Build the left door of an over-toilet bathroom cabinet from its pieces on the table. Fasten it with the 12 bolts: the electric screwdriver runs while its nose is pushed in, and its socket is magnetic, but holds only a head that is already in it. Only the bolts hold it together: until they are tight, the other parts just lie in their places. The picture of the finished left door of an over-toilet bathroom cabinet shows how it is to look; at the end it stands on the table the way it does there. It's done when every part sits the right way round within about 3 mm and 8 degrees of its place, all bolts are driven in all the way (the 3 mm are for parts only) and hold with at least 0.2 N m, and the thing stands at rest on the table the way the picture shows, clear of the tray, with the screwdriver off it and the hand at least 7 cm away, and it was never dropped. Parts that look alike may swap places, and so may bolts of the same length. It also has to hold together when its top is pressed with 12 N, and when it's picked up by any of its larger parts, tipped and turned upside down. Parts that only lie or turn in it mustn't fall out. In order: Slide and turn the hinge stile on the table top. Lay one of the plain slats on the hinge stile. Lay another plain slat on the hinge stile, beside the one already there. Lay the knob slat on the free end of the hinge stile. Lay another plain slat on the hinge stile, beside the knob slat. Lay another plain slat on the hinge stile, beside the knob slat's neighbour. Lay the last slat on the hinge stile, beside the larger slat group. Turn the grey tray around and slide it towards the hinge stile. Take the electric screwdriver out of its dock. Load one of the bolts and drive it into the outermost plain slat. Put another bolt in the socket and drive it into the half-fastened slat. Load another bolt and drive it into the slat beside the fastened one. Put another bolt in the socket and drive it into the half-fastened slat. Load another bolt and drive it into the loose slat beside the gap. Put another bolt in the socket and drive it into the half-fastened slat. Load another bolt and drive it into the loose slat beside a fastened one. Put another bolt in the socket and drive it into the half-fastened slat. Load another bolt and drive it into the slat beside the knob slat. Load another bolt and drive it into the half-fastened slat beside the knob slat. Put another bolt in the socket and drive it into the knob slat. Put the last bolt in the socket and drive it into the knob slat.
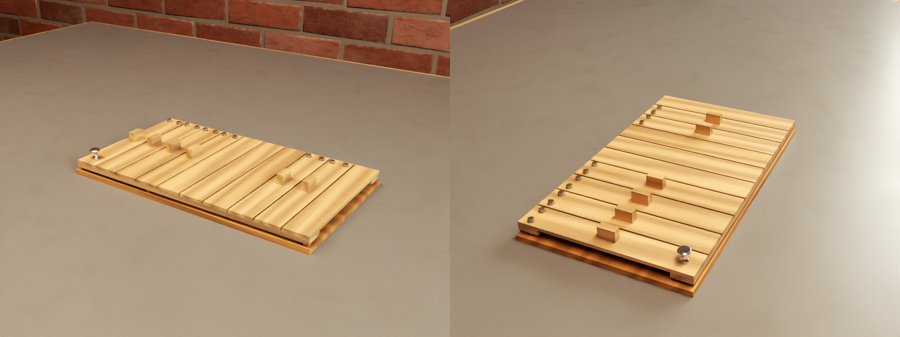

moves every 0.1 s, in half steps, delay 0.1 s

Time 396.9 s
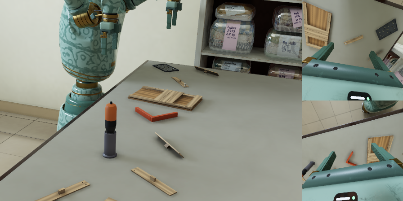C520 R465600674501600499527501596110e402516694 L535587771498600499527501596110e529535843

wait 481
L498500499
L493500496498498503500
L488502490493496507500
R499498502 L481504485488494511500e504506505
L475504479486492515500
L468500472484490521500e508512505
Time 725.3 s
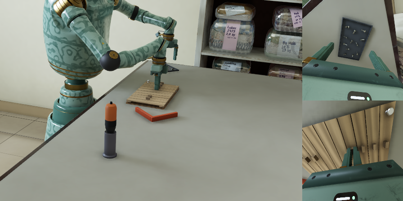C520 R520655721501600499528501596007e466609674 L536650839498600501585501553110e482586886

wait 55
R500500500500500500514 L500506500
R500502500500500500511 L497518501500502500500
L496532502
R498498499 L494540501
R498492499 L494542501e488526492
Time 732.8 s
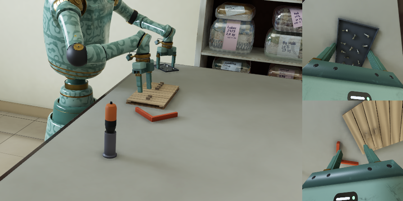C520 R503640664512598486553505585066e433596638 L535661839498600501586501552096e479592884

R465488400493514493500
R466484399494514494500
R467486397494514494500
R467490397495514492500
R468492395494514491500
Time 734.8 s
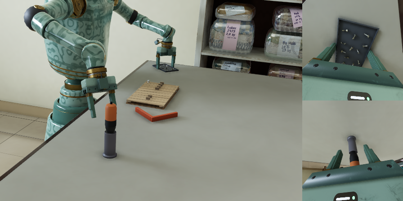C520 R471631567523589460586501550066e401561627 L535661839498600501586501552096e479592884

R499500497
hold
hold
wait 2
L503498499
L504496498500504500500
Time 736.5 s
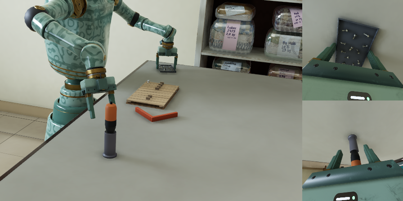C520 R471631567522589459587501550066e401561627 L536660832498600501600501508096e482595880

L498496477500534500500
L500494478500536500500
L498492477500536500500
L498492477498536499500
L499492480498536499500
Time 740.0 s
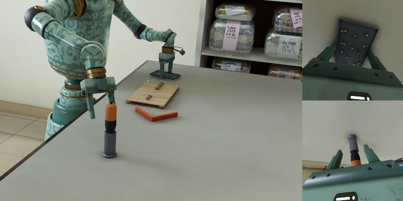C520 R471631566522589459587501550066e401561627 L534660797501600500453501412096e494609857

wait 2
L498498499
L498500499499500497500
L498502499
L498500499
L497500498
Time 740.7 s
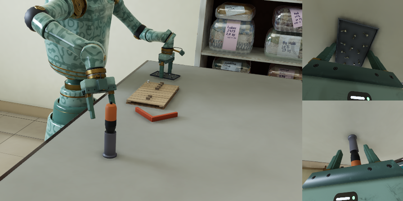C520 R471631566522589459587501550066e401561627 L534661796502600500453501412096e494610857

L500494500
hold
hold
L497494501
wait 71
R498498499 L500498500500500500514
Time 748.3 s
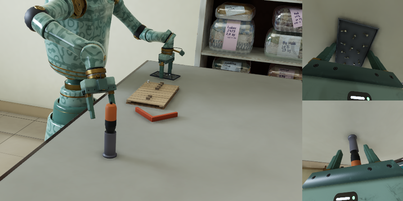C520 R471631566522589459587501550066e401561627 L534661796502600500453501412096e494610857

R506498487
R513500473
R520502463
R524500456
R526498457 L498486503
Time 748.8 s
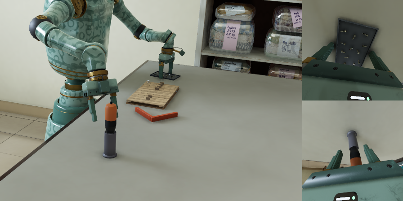C520 R474631560523589460587501550066e405570628 L534661796502600500453501412110e494610857

R525496459 L499468504
R521496464 L499450504
R518498469 L498442503
R510498480 L496446502
R503498492 L497456501
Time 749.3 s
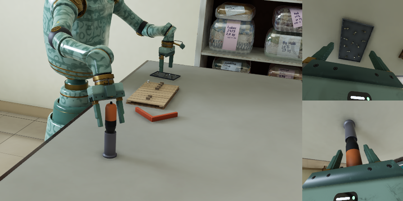C520 R480631550522589460587500550066e424579629 L534649797503600500453501412110e498604860

L497474501
L498490499
hold
hold
R498498499500500500460
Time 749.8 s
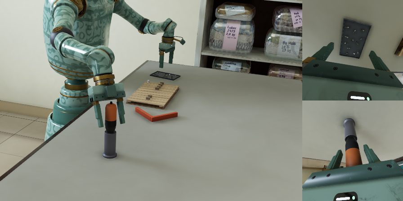C520 R480631550522589459587501550066e424579629 L534646797502600500453501412110e500601860

R498498499500500500460
R499498502500500500460
R497500501499500502463
hold
hold
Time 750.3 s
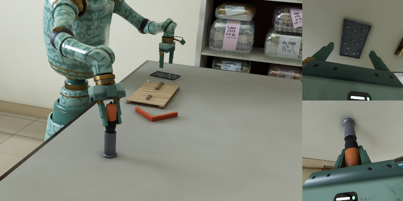C520 R480631550523589459587501550037e424579629 L534646797502600500453501412110e500602860

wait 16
R496498499 L500500500500500500460
R496488499 L500498500500492500460
R496474499 L500498500500482500460
R496454499 L502498501500470500460
R499442502 L502498501500460500463
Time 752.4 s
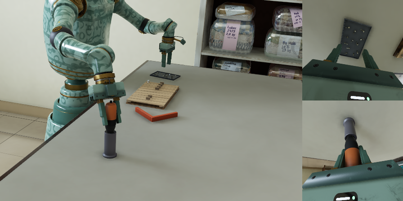C520 R480629550522589459587501550037e423579629 L534646797502600500459501409061e500601860

R502434501 L503498499500450500500e503498499
R503428499 L503500499500442500500
R500430500 L502500501500438500500
R499438502 L502498501500436500500
R499450502 L502498501500436500500
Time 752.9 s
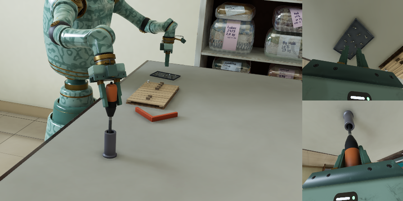C520 R480611550522589459587501550037e423572628 L535646797502600502511501401024e502599860

R502462501 L502498501500436500500
R500478500 L502500501500436500500e502498501
R499492502 L502500501498436499500
L503500499498436499500
R499496502 L502498501500436500500
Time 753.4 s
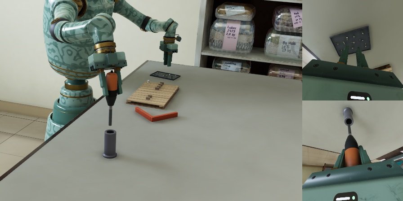C520 R480605550522589459587501550037e424571628 L535646797501600502561501421024e502598861

L502498501500436500500
L502498501500436500500
L502498501500436500500
L502498501500436500500
L502500501500436500500e501498498
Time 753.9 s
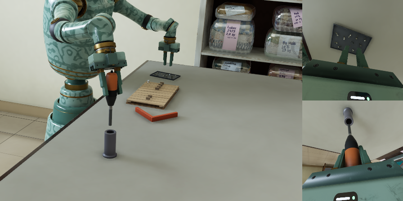C520 R480604550522589459587501550037e424571628 L536646797499600502597501475024e504595861

L503500499500438500500
L503500499500438500500
L503500502500436500500
L501500503500436500500
L502500501498436499500
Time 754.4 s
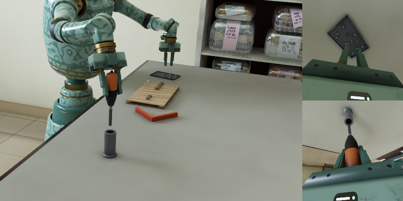C520 R480605550522589459587501550037e424570628 L537646797498600502596501528024e505594861

L502498501498436499500
L502498501500436500500
L502498501500436500500e501498498
L503500499500438500500
L502500501500446500500
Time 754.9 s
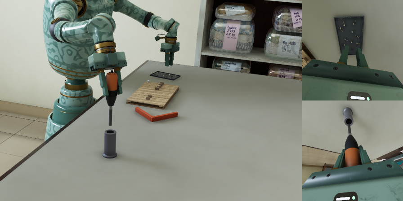C520 R480604550522589459587501550037e424570628 L537646797498600501564501577024e505592862

L499500502500454500500
L499498502498464499500
L499498502498474499500
L499500502499486502500
hold
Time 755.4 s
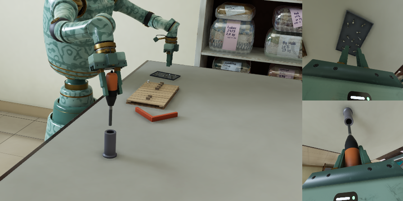C520 R480605550522589459587501550037e424570628 L537646797498600499528501596024e506591862

L500500500500500500500
hold
hold
R499490502 L499492502
R499476502e505486503 L500478500e503468502
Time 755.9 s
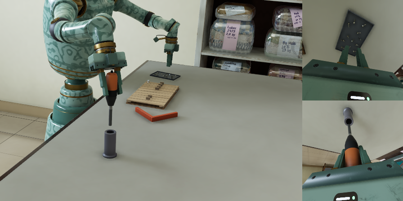C520 R480604550522589459587501550037e424570628 L538646797498600499527501596024e506591862

R499460502e508470505 L500464500e502444501
R496446502499502497500e511456509 L499450502e497430501
R496440502e511446509 L496444502e496426499
R499436502500500500500e514436512 L499438502e492420497
R501434503e517430514 L500436500e489420495
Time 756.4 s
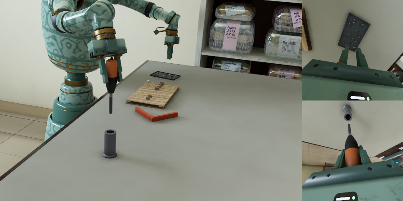C520 R480592550523588459587500549037e426562629 L537634797498600499527501596024e506577862

R501436503e518430516 L500438500e487422494
R499442502e518434516 L499444502e485428490
R499454502e517442518 L499454502e485440490
R499468502e515456517 L500470500e485454490
R501482503497500501500e513476513 L500486500e488472492
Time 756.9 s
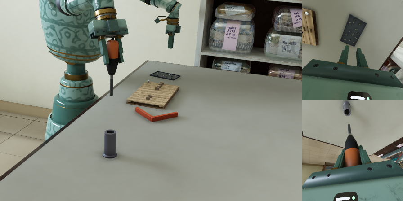C520 R480577550522589460587500549037e431544632 L538619796498600499527501596024e506556861

R501494503 L499496502
R499498502
hold
hold
hold
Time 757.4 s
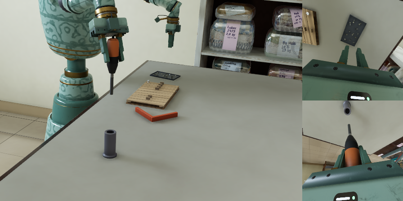C520 R480577550522588459587501549037e432543633 L538619797498600499527501596024e505555861

hold
hold
hold
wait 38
R498496503 L499500502500500500486
R505496515 L496510499500498500500
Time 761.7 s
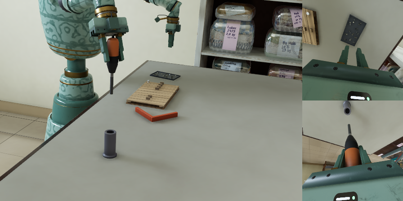C520 R480577550522588459587501549037e431543633 L538619797498600499527501596021e505555861

R511496531 L489524498500496500500
R518498550 L485540497500494500500
R521498566502498501500 L479552496500492500500
R527500582503492499500 L475564498500490500500
R530504593503486499500 L474572500498488499500
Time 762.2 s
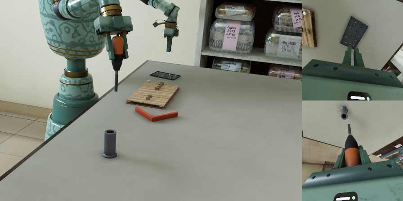C520 R484577559522588459587502550037e426551633 L535627796498600500523501597009e504559860

R534510598502478501500e475544512 L472578499498488499500
R536516598500470500500 L471578498500488500500
R537518601503466499500 L472572496500488500500
R536518602503466499500 L476560494498490499500
R535518600502466501500 L481546497498492499500
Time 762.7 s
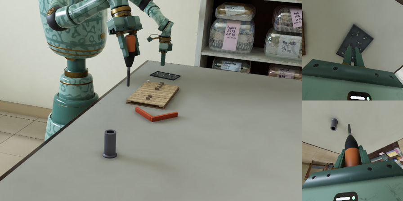C520 R495581587532588466572501569037e419564636 L527649795497600499511501599009e499570857

R535520597502466501500e499530516 L484534499
R534520598500466500500 L489518498500498500500
R534520601501466498500
R533518603503466499500
R536512602502464501500
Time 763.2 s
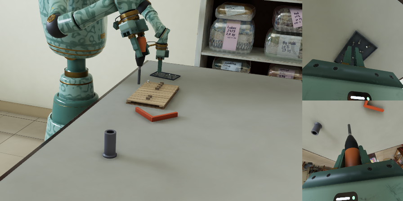C520 R504587613540588477548501588037e419571640 L524655794497600499508501600009e497573856

R537514601500464500500e525524521
R538516599501466498500
R538518599501466498500 L499500502
R539518597500466500500e536524528
R535518600500466500500
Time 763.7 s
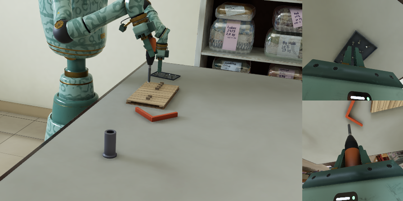C520 R514592639546589491518501598037e427577646 L524655794497600499508501600009e497573856

R531516602500466500500
R530518601500466500500
R533522600503466499500e539524540
R534520601503466499500
R535516600500466500500
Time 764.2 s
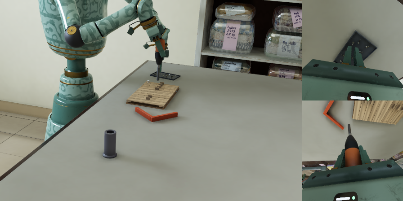C520 R524598666546589506486501599037e437583655 L524655794497600499508501600009e497573856

R534512598500466500500
R531514599500468500500e543512547
R530516601501468498500
R529518602501466498500
R526518598500466500500
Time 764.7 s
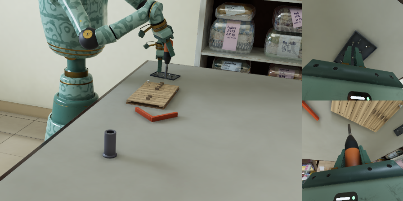C520 R534603693542589519456501590037e449585668 L524655794497600499508501600009e497573856

R523516596500468500500e539504554
R522514586501472498500
R519512577500474500500
R515508558500480500500
R511502541501486498500
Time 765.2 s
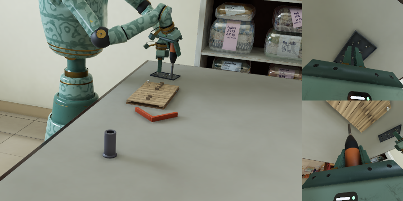C520 R540608714535589529435501576037e457585678 L524655794497600499508501600009e497573856

R505500522501492498500
hold
R500496500
hold
hold
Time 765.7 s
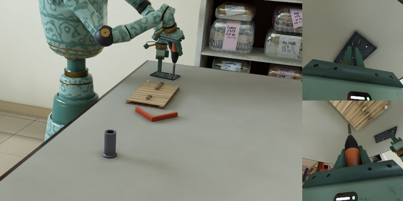C520 R542609720534589532430501571037e459584681 L524655794497600499508501600009e497573856

hold
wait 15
L500500500501500498497
L498504499
L497508501
L497512501500500500506
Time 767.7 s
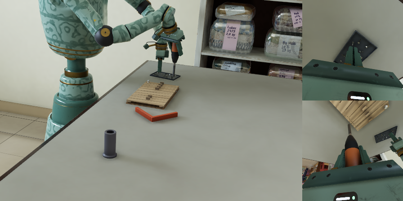C520 R542609720534589532430501571037e459584681 L524655794498600499508501600003e497573856

L498512499
L498510496498498499500
L499508497
L500506500
L500506500
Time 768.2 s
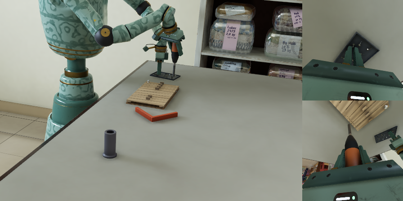C520 R542609720534589532430501571037e459584681 L524659794498600499507501600007e497574855

L497508501
L496508502
L496506502
L497504501
L500504500
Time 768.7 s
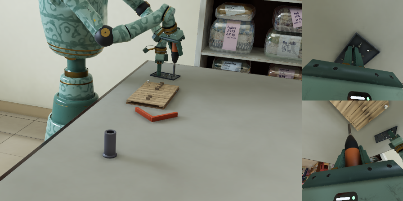C520 R542609720534589532430501571037e459584681 L524661794498600499507501600007e496575855

L500506500
L500498500
hold
hold
hold
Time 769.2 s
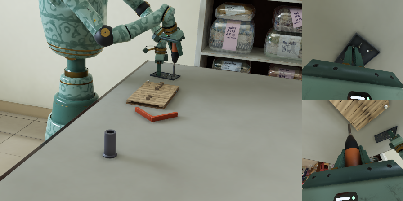C520 R542609720534589532430501571037e459584681 L524661794498600499507501600007e496575855

hold
hold
L499500502500500500497
hold
hold
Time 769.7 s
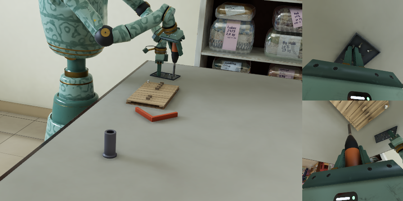C520 R542609720534589532430501571037e459584681 L524661794498600499507501600002e496575855

hold
hold
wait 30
R495498504501498498500 L500490500
R485498512502496494500 L499476502
R474498521502492487500 L498462499499498504500
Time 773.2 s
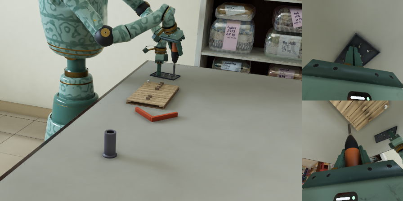C520 R541609721534588533429501571037e458585681 L524659794498600499507501600002e496574856

R461500530502488482500 L498454496498494511500
R453502536504484479500 L502458494498488518500
R447506542506482476500 L503472492496484524500
R443508547506480473500 L504482486495482530500
R440510552505480470500 L502488482494482532500
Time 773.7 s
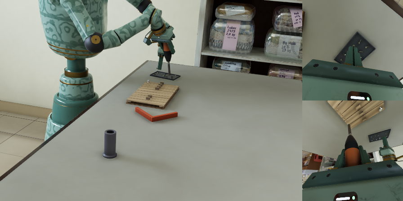C520 R530610730546579540422514561037e443595680 L524650793484599496497504600002e500571854

R438508555505480470500e420540510 L501488477494480532500
R436506554507480471500 L500490471494480532500
R436502551507478471500 L500490464495480530500
R437500549505478470500 L495492456495480530500
R436498551507480471500 L492492450495480530500
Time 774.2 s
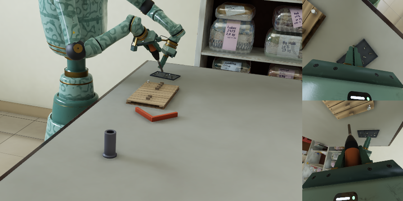C520 R514612744557562554418534547037e422603681 L524647785458589485477506597002e504572843

R433498552507480471500 L494494443493482529500
R439502549506482473500e435508505 L498496441494482527500
R457510544505484477500 L498498444495484526500
R479516536503488485500 L498498456496486521500
R502522523 L496500466496490514500
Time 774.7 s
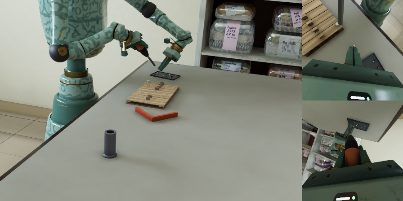C520 R500613756560546565422550537037e409605682 L523646771441576474462502592002e506574829

R513520513501500498500 L495500478496494509500
L497500491499496504500
hold
hold
hold
